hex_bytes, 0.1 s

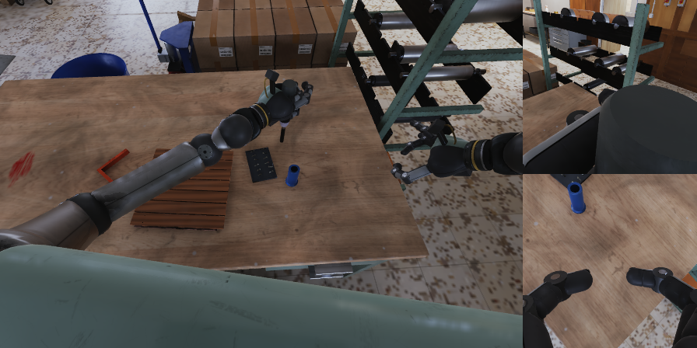R 345 485 336, -45 76 47, 57 -17 81, 30, tips 0 -25 129, 23 103 129, 0 23 130, -23 102 129. L 114 398 509, 74 0 67, 67 -3 -74, 0, tips 0 -1 138, 23 31 54, 0 17 79, -23 34 49. Base. Camera 768, 0 86 52, 100 0 0

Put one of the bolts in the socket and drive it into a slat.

800800800800800800C2B800800800800800800800800800800800800800800800800800800FFF8008008008008008008007F38008008008007F286889D
